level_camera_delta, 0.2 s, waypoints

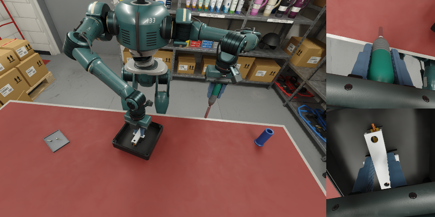R -85 603 429, 0 100 0, 93 0 -37, 22. L 231 386 475, 1 100 0, -100 1 7, 30. Base. Camera 677, 4 71 70, 100 -5 0

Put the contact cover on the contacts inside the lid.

R500509499500500500478 L500499500500500500471 B500500500
